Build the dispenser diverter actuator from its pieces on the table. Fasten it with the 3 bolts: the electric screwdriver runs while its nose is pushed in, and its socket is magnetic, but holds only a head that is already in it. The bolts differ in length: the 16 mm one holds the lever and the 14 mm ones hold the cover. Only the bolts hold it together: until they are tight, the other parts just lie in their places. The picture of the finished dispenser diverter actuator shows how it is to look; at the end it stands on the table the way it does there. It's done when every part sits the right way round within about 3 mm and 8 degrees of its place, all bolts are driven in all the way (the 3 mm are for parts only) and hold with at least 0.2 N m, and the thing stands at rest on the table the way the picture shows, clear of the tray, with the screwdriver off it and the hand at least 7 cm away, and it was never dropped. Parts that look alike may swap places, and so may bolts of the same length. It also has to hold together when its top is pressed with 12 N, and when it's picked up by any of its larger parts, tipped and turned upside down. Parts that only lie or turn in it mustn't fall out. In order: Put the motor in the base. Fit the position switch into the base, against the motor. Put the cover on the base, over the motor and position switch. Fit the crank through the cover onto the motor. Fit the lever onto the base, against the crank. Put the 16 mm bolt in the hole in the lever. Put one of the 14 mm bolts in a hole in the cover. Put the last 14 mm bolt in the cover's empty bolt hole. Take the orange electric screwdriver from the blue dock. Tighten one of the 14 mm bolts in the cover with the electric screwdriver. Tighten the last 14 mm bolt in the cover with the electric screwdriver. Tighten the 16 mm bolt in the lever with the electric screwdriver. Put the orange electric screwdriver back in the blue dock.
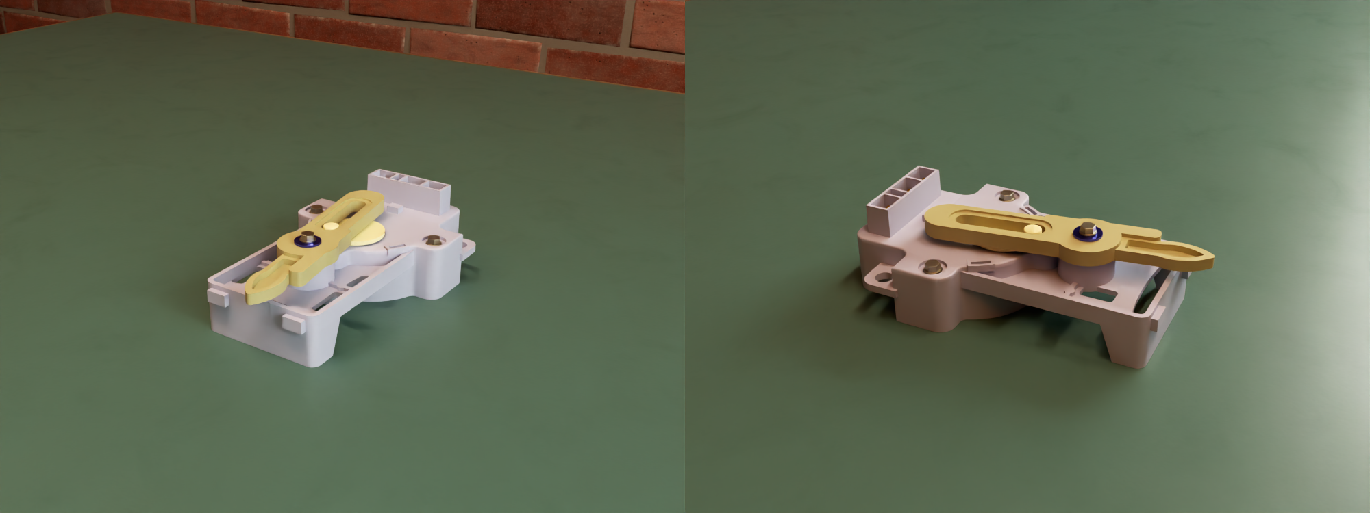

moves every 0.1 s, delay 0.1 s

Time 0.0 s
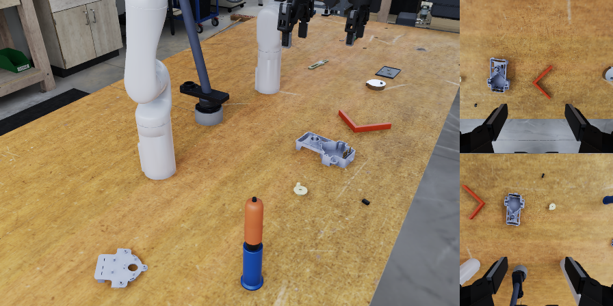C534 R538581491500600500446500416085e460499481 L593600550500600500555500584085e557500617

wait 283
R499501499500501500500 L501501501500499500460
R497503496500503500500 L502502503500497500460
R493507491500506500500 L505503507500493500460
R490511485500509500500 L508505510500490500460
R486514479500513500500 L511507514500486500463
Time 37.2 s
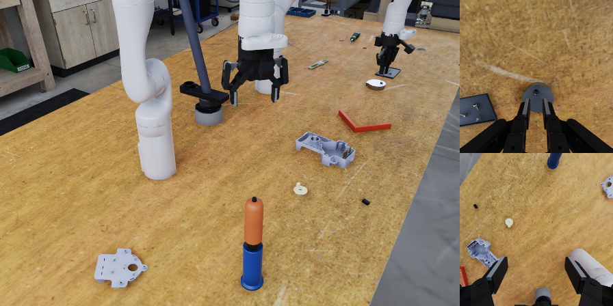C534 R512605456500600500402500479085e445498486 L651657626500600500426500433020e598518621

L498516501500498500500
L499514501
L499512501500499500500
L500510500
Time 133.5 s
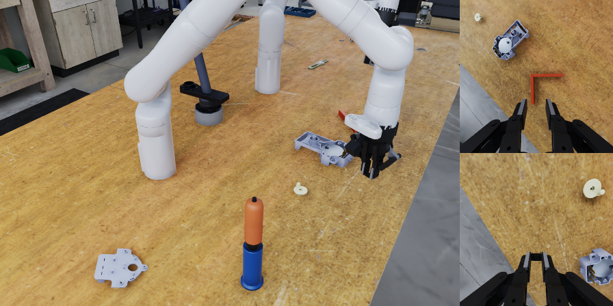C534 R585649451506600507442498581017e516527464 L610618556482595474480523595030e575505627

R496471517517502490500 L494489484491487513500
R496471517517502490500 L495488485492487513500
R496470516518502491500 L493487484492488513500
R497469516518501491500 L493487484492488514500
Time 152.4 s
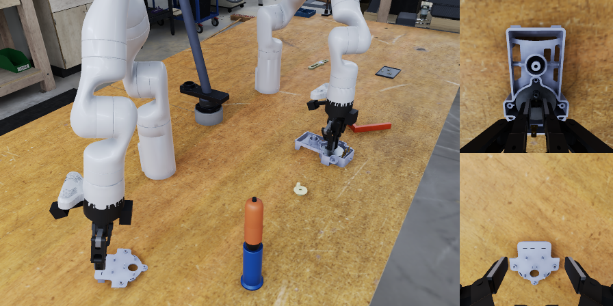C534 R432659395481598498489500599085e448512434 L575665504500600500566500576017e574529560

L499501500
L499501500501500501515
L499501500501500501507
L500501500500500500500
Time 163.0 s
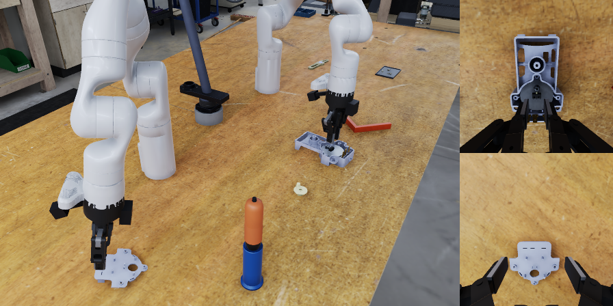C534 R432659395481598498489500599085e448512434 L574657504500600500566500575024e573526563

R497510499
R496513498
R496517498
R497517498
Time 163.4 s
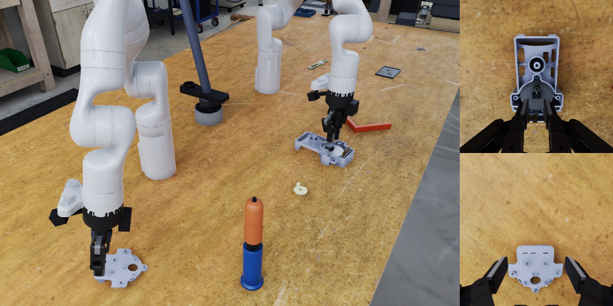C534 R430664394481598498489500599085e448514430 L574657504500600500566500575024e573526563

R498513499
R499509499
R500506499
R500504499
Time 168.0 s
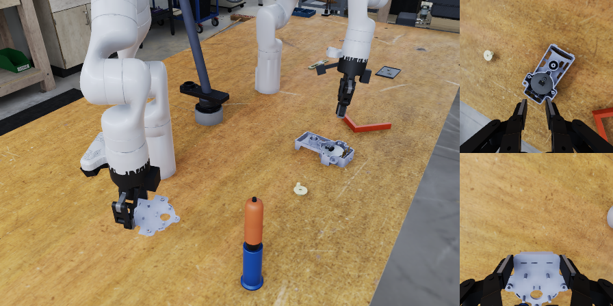C534 R451642408494598518522484596070e449506447 L578637507485596478513524596030e575513586

R537485525511516497500 L505489502496484510500
R537483523511517497500 L504489501496484510500
R536482523511516498500 L503489501496485510500
R535483523512516499500 L503489501496485511500
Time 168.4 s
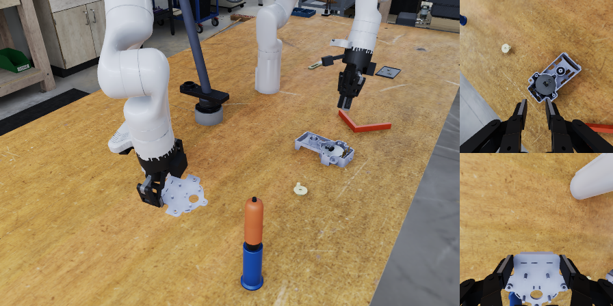C534 R467635418504595532543470585070e451505448 L580632507479593469486529595030e577511593

R536484524513516499500 L504488502497485511500
R537484525513515500500 L503489503497485511500
R537484526513515500500 L503489503497485512500e502498512
R537484526513515500500 L504490502497486512500
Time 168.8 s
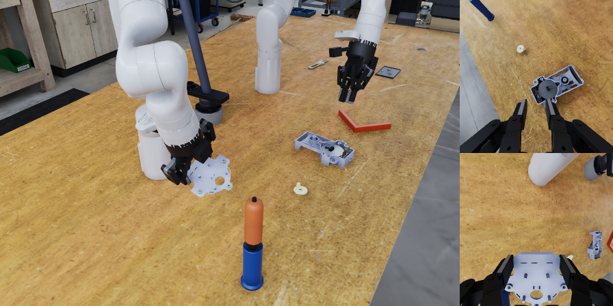C534 R482628428513588546560456567070e454506448 L581627508473587459461529587030e578510599

R536484526514514501500 L504489502498486512500
R536483526514514502500 L504489503498486513500
R536483525514514502500 L504488502498487514500
R535483525514513502500 L504488502498487514500
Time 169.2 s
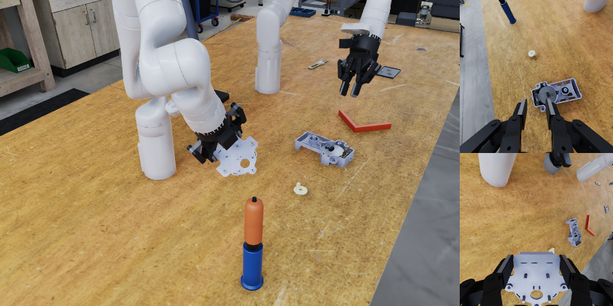C534 R498621439522579558573447544070e458506447 L582622509468581451439522576030e580510604

R535483526515513503500 L503488502499487514500
R535483526515513503500 L503487502499487514500
R536485526515512503500 L504487502499488514500
R536485525515511503500 L504488503499489515500
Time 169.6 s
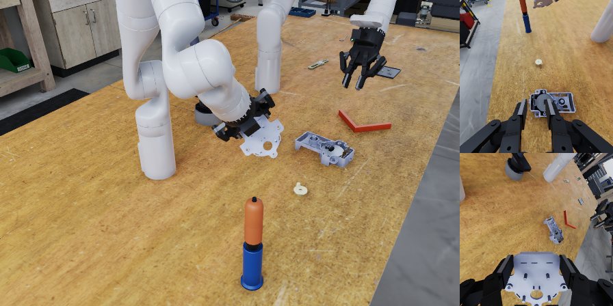C534 R513613449531567567581444518070e461507447 L584617510462573443422509562030e582510608

R536484525516511504500 L503489503499489515500
R537483525516511505500 L503489502500489515500
R536482526516510505500 L503488502500489516500
R535481527516509505500 L505487503500489516500
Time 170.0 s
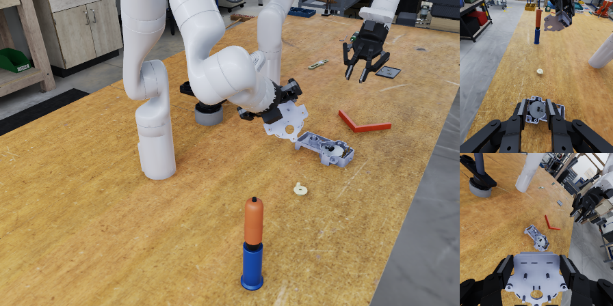C534 R529606459539553575585448493070e466509445 L585612511458564436413491548030e584510612

R534482526517509505500 L505488504500490516500
R535482524517508505500 L503489503500491516500
R535482523517508505500 L504490502500491517500
R534482523517507505500 L503488502500492517500
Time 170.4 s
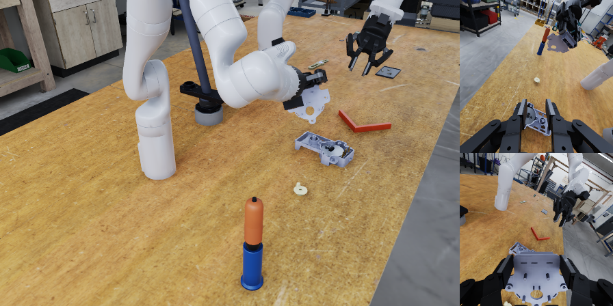C534 R544599470545537581587459471070e472511443 L587607512454555430411469534030e586511615

R535483523517507506500 L503488503500492517500
R536484523517506506500 L504487503501492517500
R535483524518505506500 L504488503501493518500
R535483523518505506500 L504488502501493518500
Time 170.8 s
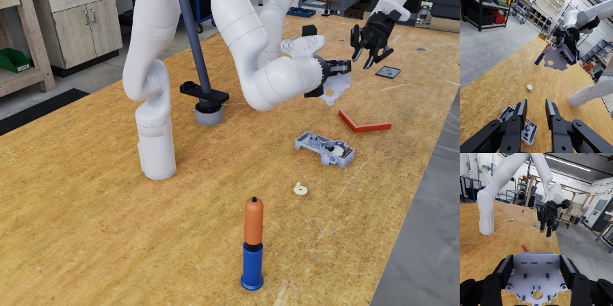C534 R559591480550521584586476455070e479514442 L589601513451544425418447523030e589513617

R533484523516504506500 L504489503501494518500
R531486524514503505500 L503488503501494518500
R526490524511503503500 L504488503501495518500
R521495521507502502500 L504488503501495518500
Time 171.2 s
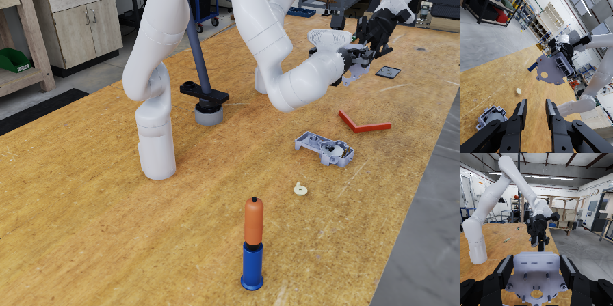C534 R573584489553505585585495447070e487518440 L590596514448533421433427514030e593515619

R515498515504502501500 L504489503502496518500
R509499511 L504488502502496519500
R504500506 L504487502501497519500
L503487503501497519500
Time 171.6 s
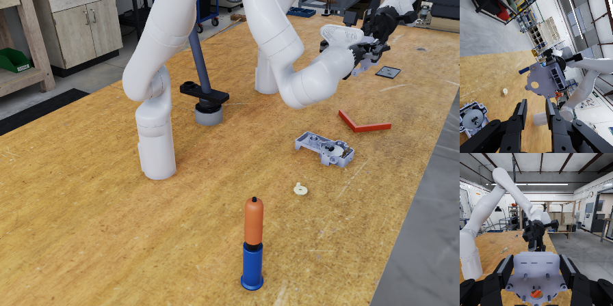C534 R580582496555500584584500445070e491519441 L592591516447521418454412507030e597517620

L503487503502498518500
L503487503502498519500
L503488501501498518500
L500489499501499516500
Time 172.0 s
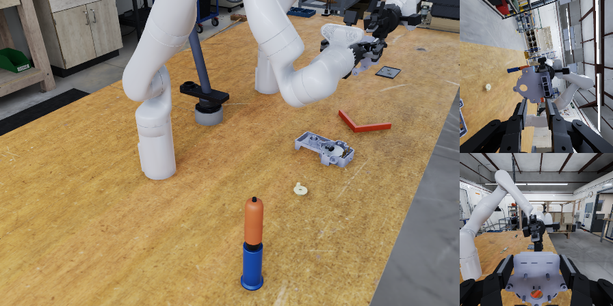C534 R580582497555500584584500445070e491519442 L594585517445509417480402503030e600520621

L496492494501500512500
L494497488501500509500
L490499484500500505500
L488500484
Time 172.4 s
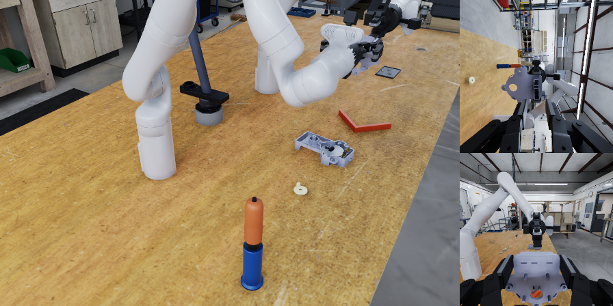C534 R580582497555500584584500445070e491519442 L593582514445501416498400500030e603522620

L489499487
L494500491
L498500495
L499500498
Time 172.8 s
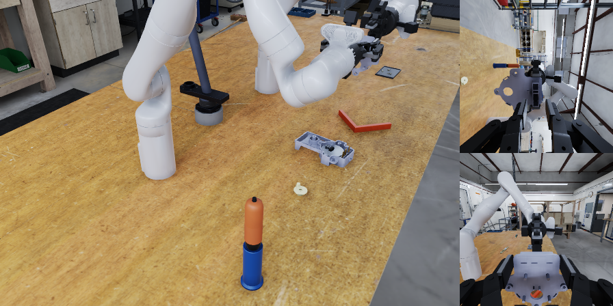C534 R580582497555500584584500445070e491519442 L589582509445500416500400500030e603522617

L500500500
hold
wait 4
L500500500500500501500
hold
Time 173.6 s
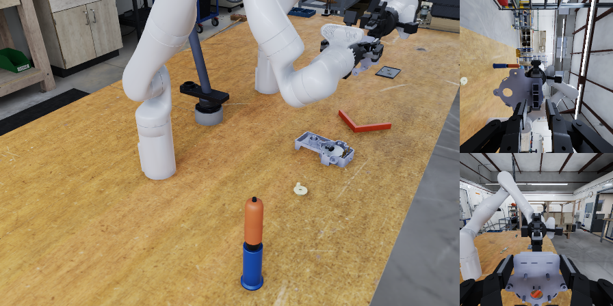C534 R580582497555500584584500445070e491519442 L588582508445500416500400500030e603522617

hold
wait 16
L499500498
L497499496500500499500
L495499492501500499500
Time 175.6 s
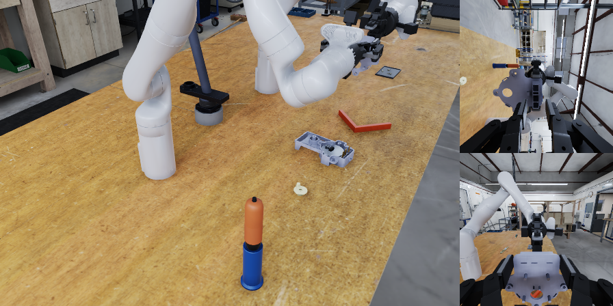C534 R580582497555500584584500445070e491519442 L588582508445499416500400500030e603522617

L494500489
L492501487501499499500
L492501488
L493500490
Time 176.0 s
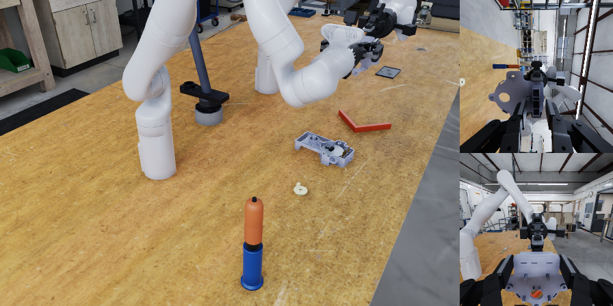C534 R580582497555500584584500445070e491519442 L585582503446501416499400499030e602521614

L495500492
L496500495
L498500498
L499500499
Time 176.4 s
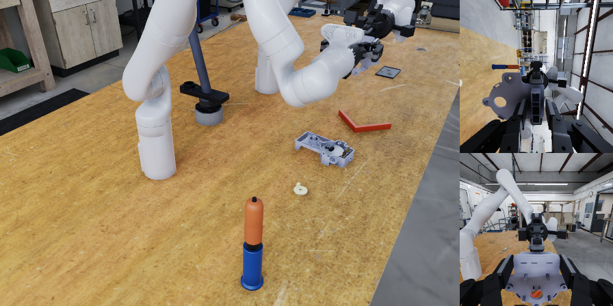C534 R580582497555500584584500445070e491519442 L583582501446501416499400499030e601521612

hold
L500500500500500499470
hold
L500500500500500500500
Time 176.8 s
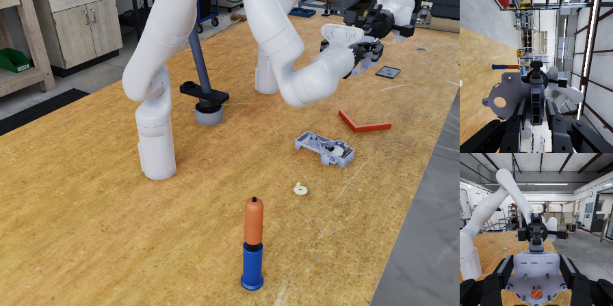C534 R580582497555500584584500445070e491519442 L583582500446502416498400499026e601521612

L500500500
hold
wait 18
R500500500500500500515
hold
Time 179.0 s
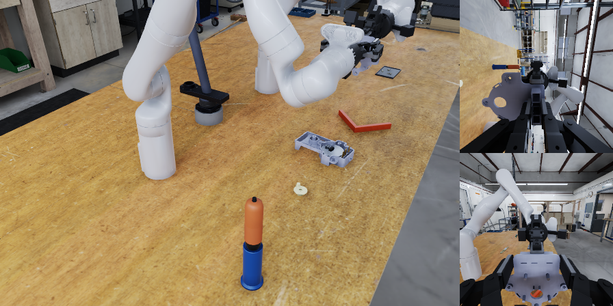C534 R580582497555500584584500445070e491519442 L583582500446502416498400499013e601521612

hold
hold
R499500499
R498499497
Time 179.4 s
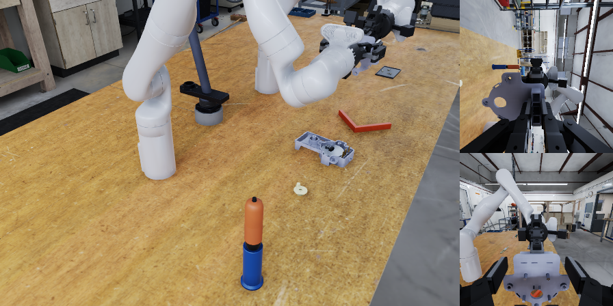C534 R580582497555500584584500445085e491519442 L583582500446502416498400499013e601521612

R496499493
R494500490
R491501484 L500501500501500500500
R488501479 L500503500503500501500
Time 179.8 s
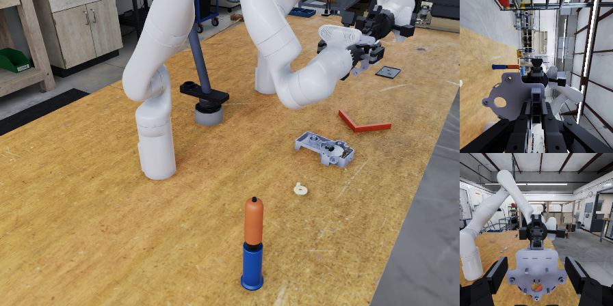C534 R578582494555500584584500445085e490519441 L583582500446502416499400499013e601521612

R485500473 L500506500506500501500
R483500472500499500500 L500510499510500502500
R479500469 L500513498514499502500
R474501468 L500517497517498503500
